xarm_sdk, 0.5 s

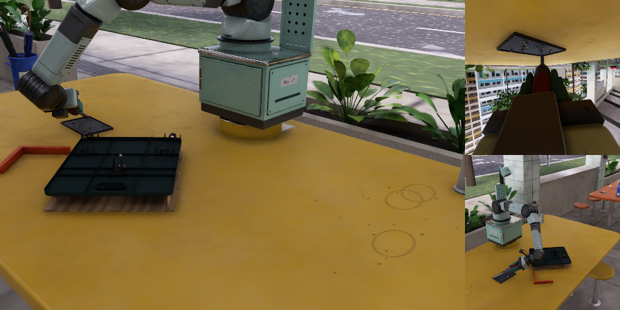R 397 -336 77, -66 -58 -48, 71 -70 -12, 35. Camera 1030 854 479, -69 -61 -39, -67 74 2
arm.set_servo_cartesian([397.0, -335.7, 76.8, -165.5, 60.3, 58.1])
arm.set_gripper_position(320)

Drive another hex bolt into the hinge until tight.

arm.set_servo_cartesian([396.0, -336.6, 76.5, -137.7, 49.6, 91.6])
arm.set_gripper_position(230)
